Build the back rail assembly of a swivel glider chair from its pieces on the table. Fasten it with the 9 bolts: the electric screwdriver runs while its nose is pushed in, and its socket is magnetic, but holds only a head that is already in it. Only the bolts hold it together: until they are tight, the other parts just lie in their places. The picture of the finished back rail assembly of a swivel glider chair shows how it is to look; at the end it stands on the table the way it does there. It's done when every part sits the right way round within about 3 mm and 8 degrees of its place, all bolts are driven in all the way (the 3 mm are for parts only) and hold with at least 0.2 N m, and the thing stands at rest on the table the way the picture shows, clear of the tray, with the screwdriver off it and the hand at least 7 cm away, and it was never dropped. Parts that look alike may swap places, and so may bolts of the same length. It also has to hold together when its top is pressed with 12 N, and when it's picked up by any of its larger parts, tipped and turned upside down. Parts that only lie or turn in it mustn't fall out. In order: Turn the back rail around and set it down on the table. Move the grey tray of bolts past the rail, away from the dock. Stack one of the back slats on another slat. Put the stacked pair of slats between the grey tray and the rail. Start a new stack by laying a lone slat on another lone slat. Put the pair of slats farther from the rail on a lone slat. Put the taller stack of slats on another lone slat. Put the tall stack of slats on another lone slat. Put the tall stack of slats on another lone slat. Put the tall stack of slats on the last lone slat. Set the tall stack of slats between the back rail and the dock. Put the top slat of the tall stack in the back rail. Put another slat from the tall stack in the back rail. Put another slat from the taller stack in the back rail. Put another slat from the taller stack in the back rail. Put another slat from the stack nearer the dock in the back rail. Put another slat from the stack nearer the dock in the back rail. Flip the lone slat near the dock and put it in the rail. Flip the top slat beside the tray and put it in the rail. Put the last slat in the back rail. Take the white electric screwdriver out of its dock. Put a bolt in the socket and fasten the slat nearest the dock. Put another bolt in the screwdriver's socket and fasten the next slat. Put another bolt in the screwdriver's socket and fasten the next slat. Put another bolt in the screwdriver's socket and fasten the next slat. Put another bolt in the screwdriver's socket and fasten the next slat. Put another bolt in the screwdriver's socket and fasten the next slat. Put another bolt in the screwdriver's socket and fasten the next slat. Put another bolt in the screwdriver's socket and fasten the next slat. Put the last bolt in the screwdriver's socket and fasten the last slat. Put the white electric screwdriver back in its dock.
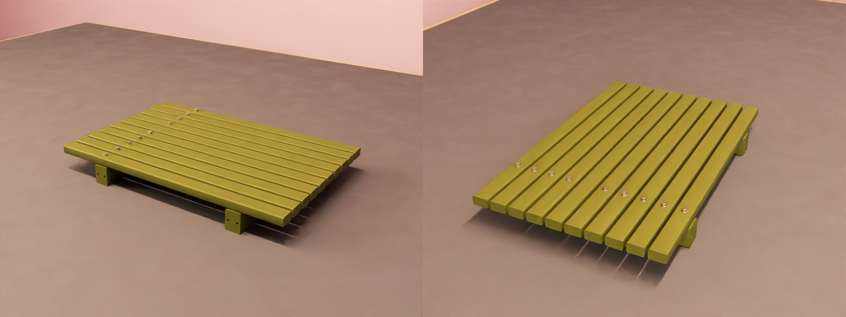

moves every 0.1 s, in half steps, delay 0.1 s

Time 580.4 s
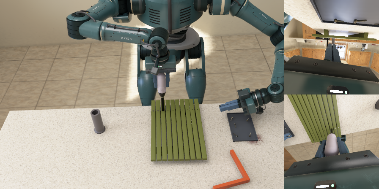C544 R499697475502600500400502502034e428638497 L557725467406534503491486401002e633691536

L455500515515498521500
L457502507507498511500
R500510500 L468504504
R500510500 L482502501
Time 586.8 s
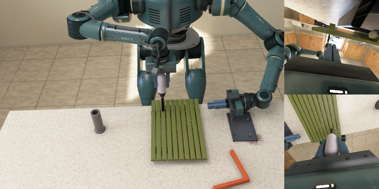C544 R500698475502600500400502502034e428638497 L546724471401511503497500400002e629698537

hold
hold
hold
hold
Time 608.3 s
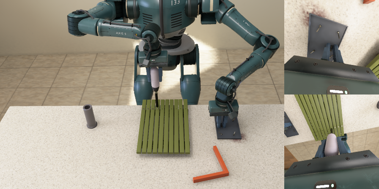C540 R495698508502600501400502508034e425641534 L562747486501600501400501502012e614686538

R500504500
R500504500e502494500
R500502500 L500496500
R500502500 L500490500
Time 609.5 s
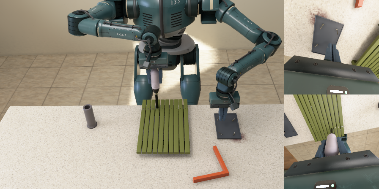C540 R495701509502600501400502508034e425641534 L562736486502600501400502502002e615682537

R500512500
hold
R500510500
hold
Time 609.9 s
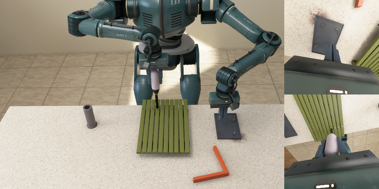C540 R495701509502600501400502508034e425641534 L562736486501600501400501502002e615682537

R500510500
hold
hold
hold
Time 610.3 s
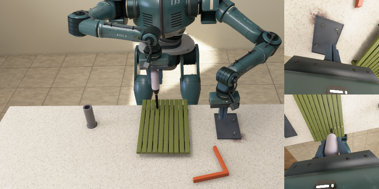C540 R495702509502600501400502508034e425642534 L562736486501600501400501502002e615682537

hold
R500510500
hold
hold
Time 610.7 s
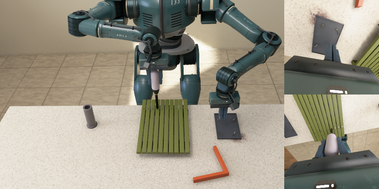C540 R495702509502600501400502508034e425642534 L562736486501600501400501502002e615682537

hold
hold
hold
hold
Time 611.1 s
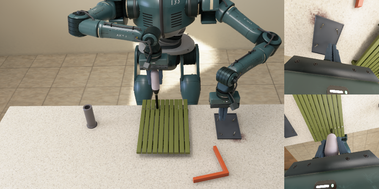C540 R495702509502600501400502508034e425642534 L562736486501600501400501502002e615682537

hold
hold
hold
hold
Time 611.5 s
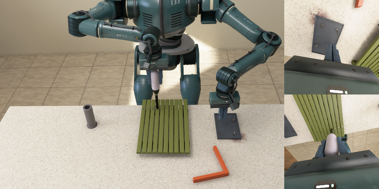C540 R495702509502600501400502508034e425642534 L562736486501600501400501502002e615682537

hold
hold
L498500500500500502500
L496498502500494506500
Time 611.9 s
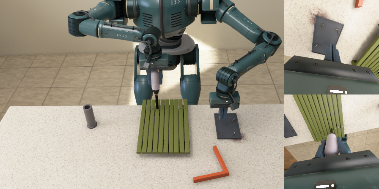C540 R495702509502600501400502508034e425642534 L562736486501600501400501502002e615682537

L494496506502484514500
L488498512506472528500
R500508500 L482500518509462538500
L480498520513456542500
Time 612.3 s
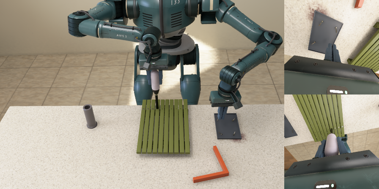C540 R495702509502600501400502508034e425642534 L560735488489599502401490489002e618683540

L478498520517456542500
R500508500 L480498520519458542500e527504538
L482498518523460542500
R500510500 L482496518527460542500
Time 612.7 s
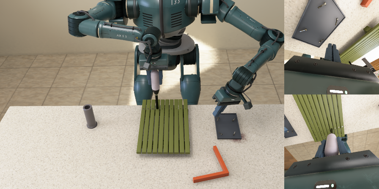C540 R495702509502600501400502508034e425642534 L555734492457590505418464456002e624685549

L482496518531464542500
L482496518535466542500
L482496518537468543500
L482494520539472543500
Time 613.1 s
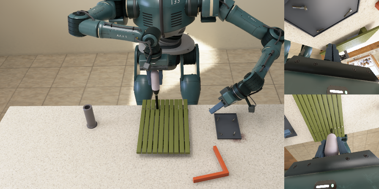C540 R495702509502600501400502508034e425642534 L551733495432573507445456429002e628688556

L484494520541474541500
R500510500 L484492520543478541500
L484492520545482541500
L484494518545486539500
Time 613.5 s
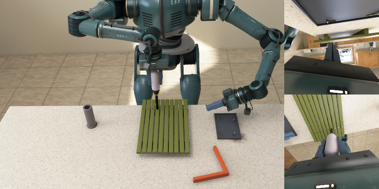C540 R495702509502600501400502508034e425642534 L547731499409541509478472407002e628693562

L480496518542490537500
L468496516530494526500
L458498509518498514500e488518498
R498510500 L462502505
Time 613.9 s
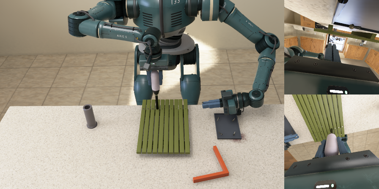C540 R495703509502600501400502508034e425642534 L542730503401514509490497401002e625701565

L472504504502500502500
L486504502
hold
R500510500
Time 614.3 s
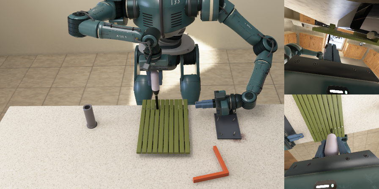C540 R495703509502600501400502508034e425642534 L536730504401511509491500400002e623703563

hold
hold
R500510500
hold
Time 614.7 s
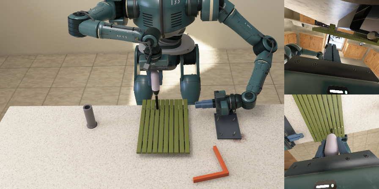C540 R495703509502600501400502508034e425642534 L536730504401511509491500400002e623703563

hold
hold
hold
hold
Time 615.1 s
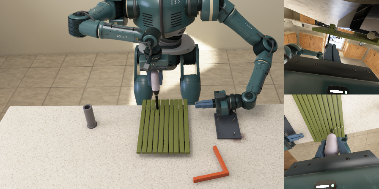C540 R495703509502600501400502508034e425642534 L536730504401511509491500400002e623703563

hold
hold
hold
hold
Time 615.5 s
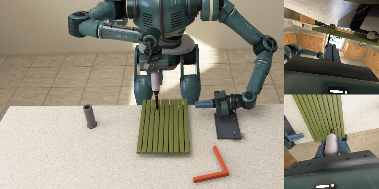C540 R495703509502600501400502508034e425642534 L536730504401511509491500400002e623703563

hold
hold
hold
hold
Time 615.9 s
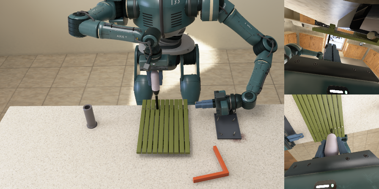C540 R495703509502600501400502508034e425642534 L536730504401511509491500400002e623703563

hold
hold
hold
hold
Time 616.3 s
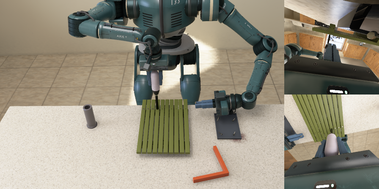C540 R495703509502600501400502508034e425642534 L536730504401511509491500400002e623703563

hold
hold
hold
hold
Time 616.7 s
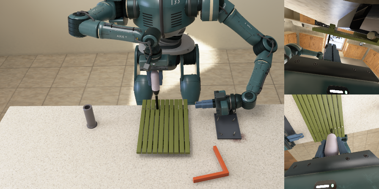C540 R495703509502600501400502508034e425642534 L536730504401511509491500400002e623703563

hold
hold
hold
hold
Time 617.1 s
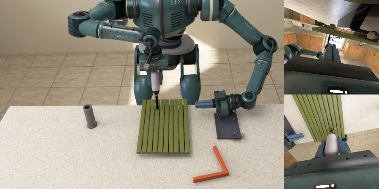C540 R495703509502600501400502508034e425642534 L536730504401511509491500400002e623703563

hold
hold
hold
hold
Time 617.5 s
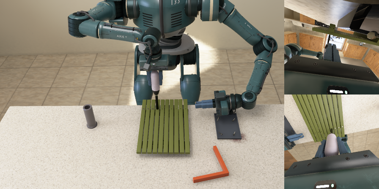C540 R495703509502600501400502508034e425642534 L536730504401511509491500400002e623703563

hold
hold
hold
hold
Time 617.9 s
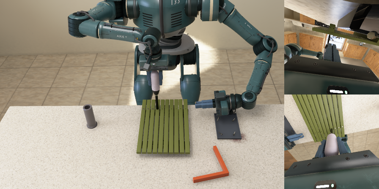C540 R495703509502600501400502508034e425642534 L536730504401511509491500400002e623703563

hold
hold
hold
hold
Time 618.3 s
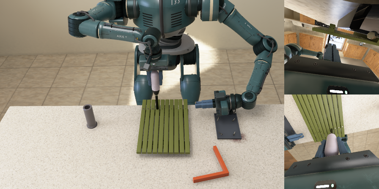C540 R495703509502600501400502508034e425642534 L536730504401511509491500400002e623703563

hold
hold
hold
hold
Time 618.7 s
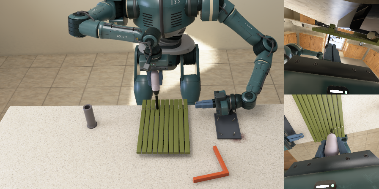C540 R495703509502600501400502508034e425642534 L536730504401511509491500400002e623703563

hold
hold
hold
hold
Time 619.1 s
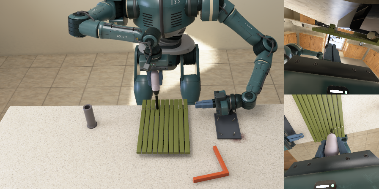C540 R495703509502600501400502508034e425642534 L536730504401511509491500400002e623703563

hold
hold
hold
hold
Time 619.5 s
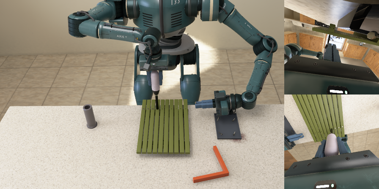C540 R495703509502600501400502508034e425642534 L536730504401511509491500400002e623703563

hold
hold
hold
R500508498
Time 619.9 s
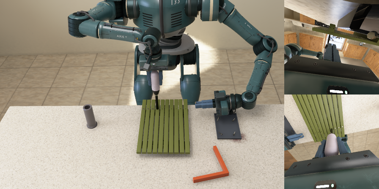C540 R495703509502600501400502508034e425642534 L536730504401511509491500400002e623703563

R500496498
R500482500
R504460500
R510432500
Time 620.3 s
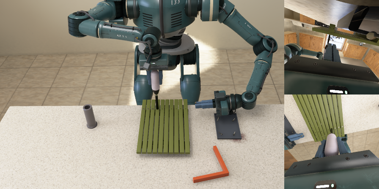C540 R495702508502600501400502508034e425642534 L536730503401511509491500400002e623703563

R534438494
R558460489 L500500500
R580472485e580480483
R592480485
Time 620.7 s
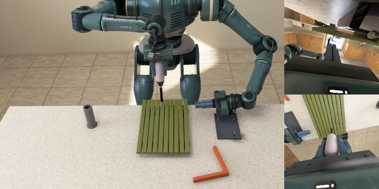C540 R502690507502600501400502508034e432637533 L536730503401511509491500400002e623703563

R598482485498500500500
R596484487
R580486491
R560490495
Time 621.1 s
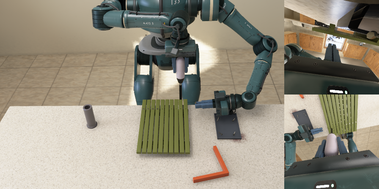C540 R523686504502600501400502508034e453635530 L536730503401511509491500400002e623702563

R536496496
R514502498
R502504500
Re500494502
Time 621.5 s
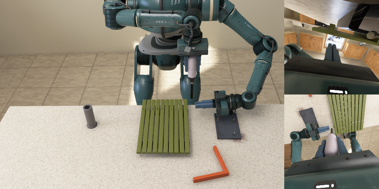C540 R532685503502600501400502508034e462635531 L536730503401511509491500400002e623702563

R500502500
hold
hold
hold
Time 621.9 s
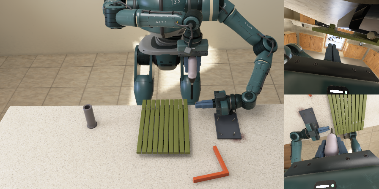C540 R532686503502600501400502508034e462635531 L536730503401511509491500400002e623702563

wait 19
R504500500
R512504498
R518508498
R518510498
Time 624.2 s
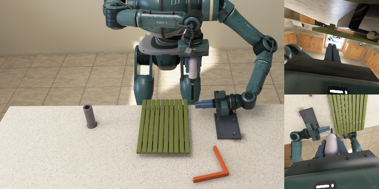C540 R533686503502600501400502508034e464636531 L536730503401511509491500400002e623702563

R516510500
R508510500
R502506500
R500504500
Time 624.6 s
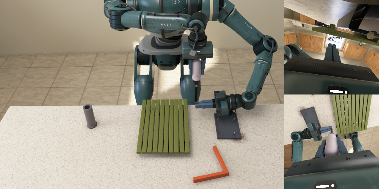C540 R536689503502600501400502508034e467637531 L536730503401511509491500400002e623702563

R500502500
R500502500
hold
R500500500
